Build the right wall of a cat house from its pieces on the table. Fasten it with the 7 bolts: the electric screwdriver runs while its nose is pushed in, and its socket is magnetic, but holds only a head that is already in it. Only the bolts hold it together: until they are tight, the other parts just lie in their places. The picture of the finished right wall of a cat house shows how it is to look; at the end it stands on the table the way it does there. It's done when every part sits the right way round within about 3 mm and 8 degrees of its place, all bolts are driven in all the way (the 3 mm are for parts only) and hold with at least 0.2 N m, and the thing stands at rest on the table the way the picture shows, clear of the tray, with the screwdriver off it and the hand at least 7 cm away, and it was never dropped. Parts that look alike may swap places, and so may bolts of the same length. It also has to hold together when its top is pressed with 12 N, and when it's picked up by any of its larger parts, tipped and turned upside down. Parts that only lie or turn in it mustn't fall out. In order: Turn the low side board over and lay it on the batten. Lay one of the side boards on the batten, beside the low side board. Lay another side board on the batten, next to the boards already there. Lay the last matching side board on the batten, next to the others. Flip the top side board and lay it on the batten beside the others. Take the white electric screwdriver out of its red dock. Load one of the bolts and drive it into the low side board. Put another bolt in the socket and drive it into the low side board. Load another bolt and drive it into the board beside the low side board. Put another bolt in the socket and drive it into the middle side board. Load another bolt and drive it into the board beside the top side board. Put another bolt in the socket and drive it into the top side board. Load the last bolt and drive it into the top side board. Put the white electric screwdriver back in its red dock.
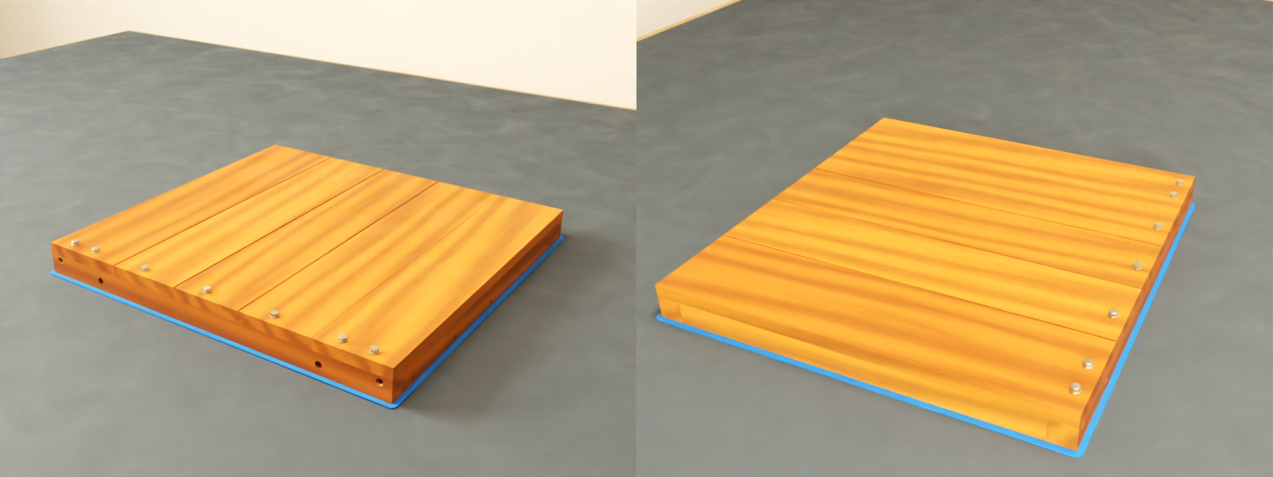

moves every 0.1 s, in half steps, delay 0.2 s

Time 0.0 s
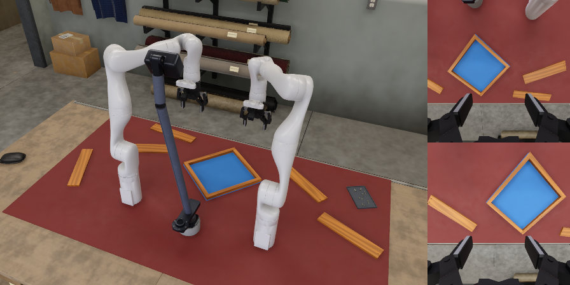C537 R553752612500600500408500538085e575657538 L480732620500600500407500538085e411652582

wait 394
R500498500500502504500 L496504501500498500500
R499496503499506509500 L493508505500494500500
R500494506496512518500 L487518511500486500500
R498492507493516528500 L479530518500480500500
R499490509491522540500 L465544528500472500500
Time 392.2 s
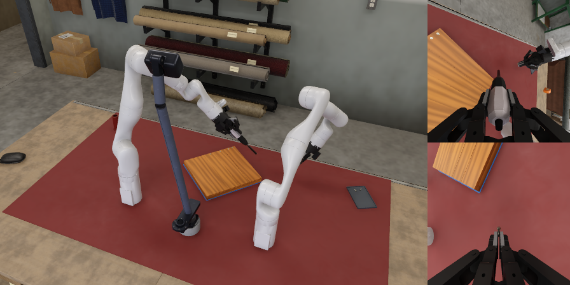C537 R607806608448585487549542577001e605690575 L534767620567574497570435471029e431656588

R398484531505470519500
R403486532503472520500
R410486527502474518500
R426486519503480514500e475514524
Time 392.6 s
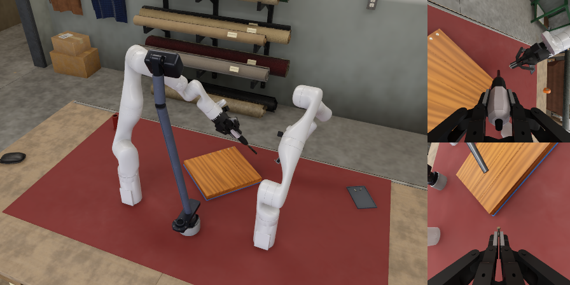C537 R583802615441576475521545587001e599693582 L534767620568574497570435470029e431656588

R437488515504484511500
R452492509501490508500
R467492504500494506500
R482492502
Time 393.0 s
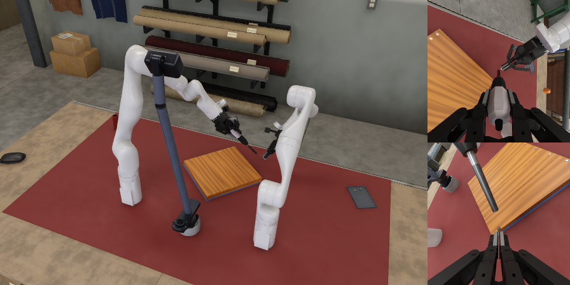C537 R571800618438572469507544589001e595694585 L534767620568574497570435470029e431656588

R490496502
R494498500
R497498499
R500498500
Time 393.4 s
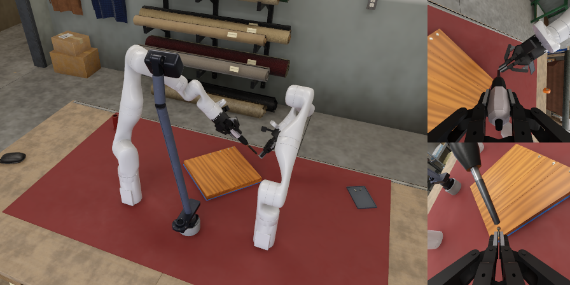C537 R567799618437571468505544589001e593695586 L534767620568574497570435470029e431656588

hold
hold
hold
hold
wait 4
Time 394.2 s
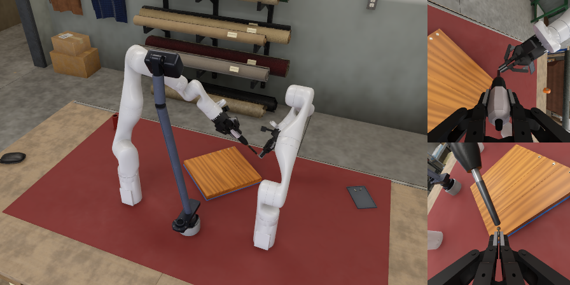C537 R567799618437571468505544590001e593694586 L534767620568574497570435470029e431656588

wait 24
R499498503
R498496505502500499500
R495494504
R495494504
R496496501
R498496501
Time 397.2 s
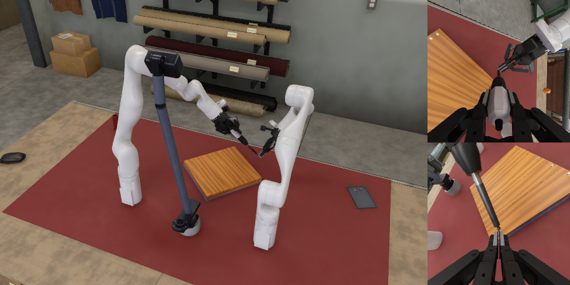C537 R566798619437572469505543590001e593694586 L534767620568574497570435470029e431656588

R497496499
hold
R499498496
R498498494503498501500
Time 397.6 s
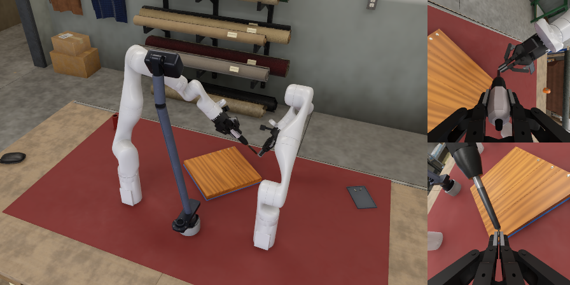C537 R565797619437572469505544590001e592693585 L534767620568573497570435470029e431656588

R499498496510492503500
R500498500517486506500
R500498504522480509500
R498500505526476512500
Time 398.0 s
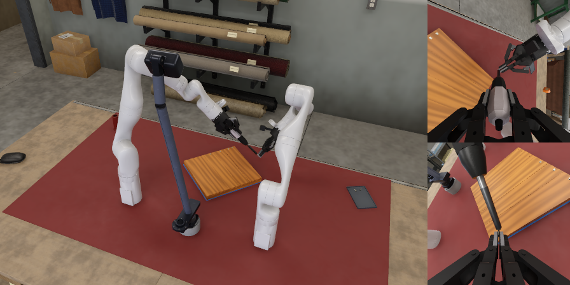C537 R565797618438572470501539592001e592692584 L534767620568574497570435470029e431656588

R498502505523478511500
R498500505518484508500
R497500503510490505500
hold
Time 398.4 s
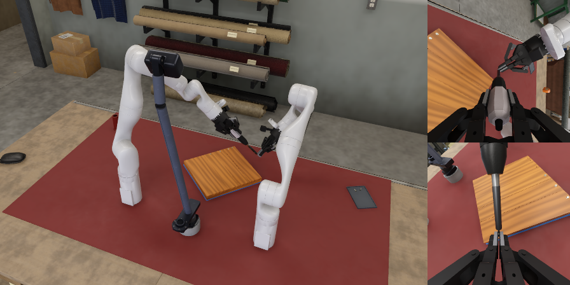C537 R565797620437573473483521596001e596691582 L534767620568573497570435470029e431656589

R498498501
hold
hold
hold
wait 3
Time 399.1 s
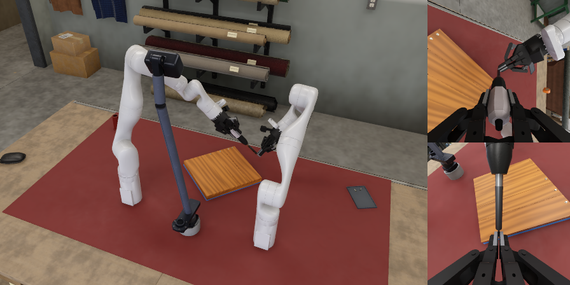C537 R565797620437573473481520596001e596692582 L533767620568574497570435470029e431656588

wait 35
R500500500500500500514
R500500500500500500506
hold
R500500500 L500500500500500500500
hold
R504498500
R509494501500502500500
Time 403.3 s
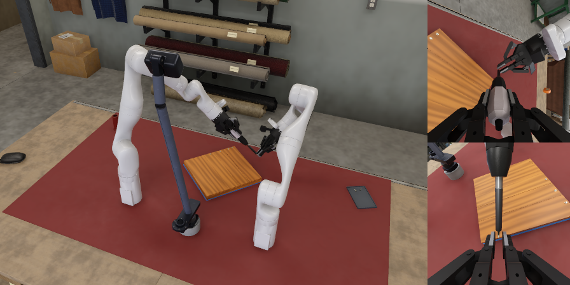C537 R564797620437573473481520596012e596691582 L534767620567574497570435470029e431656589

R518492502497506497500 L492498503501500502500
R527490503493514494500 L481500507500500504500
R538492499486522492500 L462500514501500508500
R548492493481532488500 L446502520502500512500
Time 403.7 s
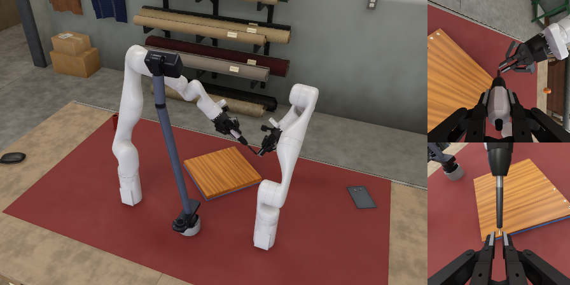C537 R567796620437573474484521596012e596691581 L533767621567575497571436470029e430656588

R555498488474542482500e496486489 L429504526502498516500
R561502486471552479500 L413508530503498520500
R565508485468556476500 L404508535504500522500
R568512481465558475500 L402506536503500525500
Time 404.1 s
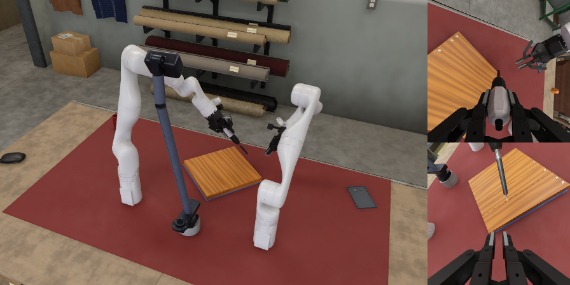C537 R577795619439576478512536592012e597688579 L520768625559581499577443470029e426654585

R564512483466558476500 L402506540503498525500
R565514480466560476500 L401508539503498525500
R565512480468562478500e489494500 L403510538503500525500
R567512480468564478497 L409510531502500523500
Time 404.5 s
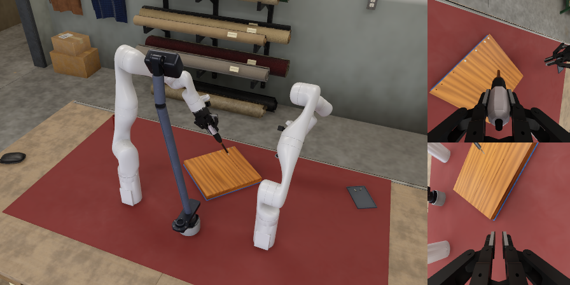C537 R590797615443581483550550571012e596687578 L503769631547588500584456469029e422653583

R568512481469566479506 L423510528503500520500
R567512480472568481500 L438510523502500516500
R567512480472568483500 L457512516502500512500
R567512480474566482500 L472514510
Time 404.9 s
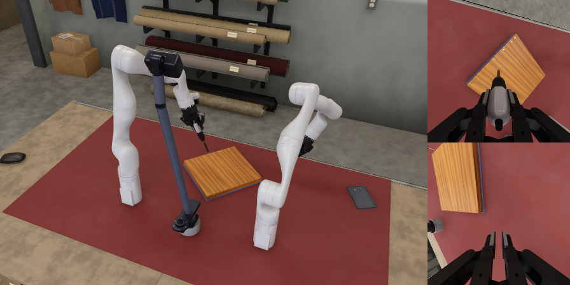C537 R605800611450586490584551520008e595686578 L483772639531595502590471468029e420653582

R565512480475566484500 L484516504500500504500
R563514479475566484500e497508510 L493514505
R565514480475568486500 L500514500
R561514482478568487500 L500512500
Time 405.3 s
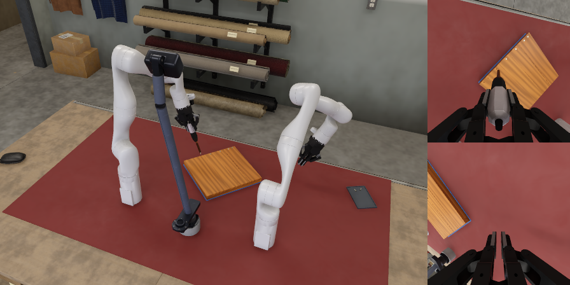C537 R617802607456590495588541475008e596687578 L477774641527596503592475468029e420653583

R563512481481568488500 L501508497
R561510482483568489500e507512508 L500504500
R563510481484570491500
R564512478484570491500 L500500500
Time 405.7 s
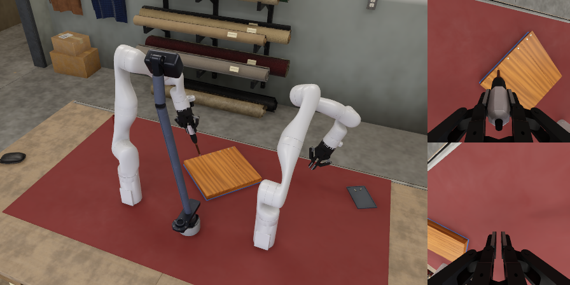C537 R631804603464593500566526429008e597689579 L477777641526596502592476468029e422654585

R566514478486570492500
R565514480487570494500e516522509
R563514481487570494500e511530519
R560512484490568495500
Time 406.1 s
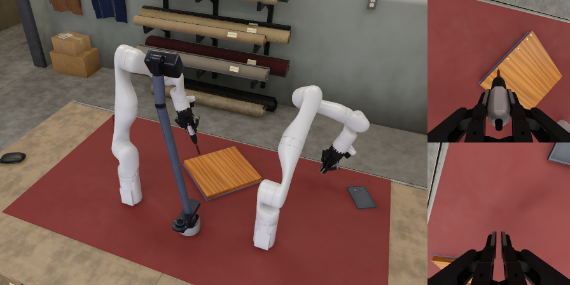C537 R646807598472596507517512402008e602694581 L477778641526596502592476468029e422654585

R562512483490568497500
R563512481493568498500e525526506
R561512480493568498500
R560510478496568500500
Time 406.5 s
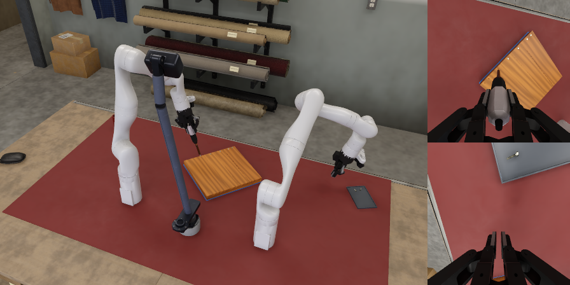C537 R659810594479597512467504406008e606700584 L477778641526596503592476468029e422654585

R560512478496570500500
R560514478497568499500e524532508
R555516486498562501500
R548520485498554501500
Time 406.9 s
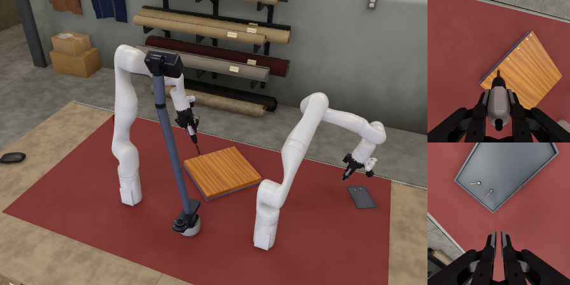C537 R670812590485597516430501429008e610703583 L477778641526596503592476468029e422654585

R540524487497544499500
R529526491497532499500e515514499
R518526496500520500500
R509520497500510500500
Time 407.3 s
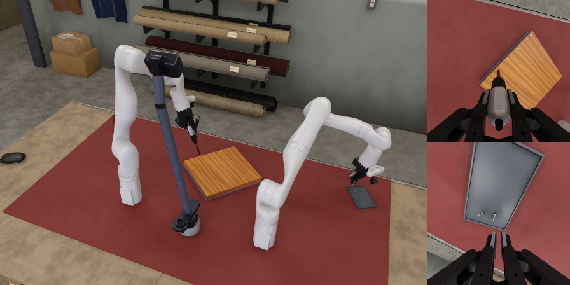C537 R681817587492598519406500465008e616710584 L477778641526596503592476468029e422654585

R502514499
R498510501
R500504500
hold
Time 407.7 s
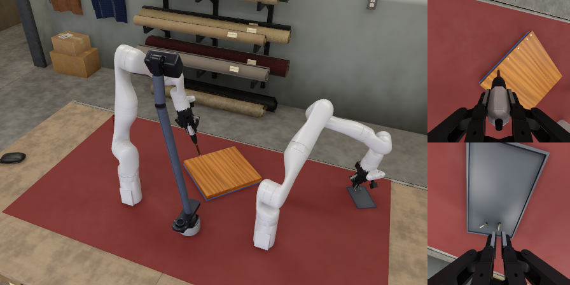C537 R683820587493598520404499471008e617712584 L477778641526596502592476468029e422654585

hold
hold
hold
hold
hold
